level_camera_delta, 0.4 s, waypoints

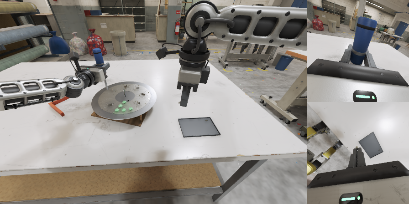R 95 230 295, 0 100 0, 30 0 95, 2. L -240 220 568, 19 0 98, 98 -1 -19, 34. Base. Head -4 38. Camera 399, 0 62 79, 100 0 0

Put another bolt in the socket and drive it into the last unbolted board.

R500500500500500500499 L497502500499500497466
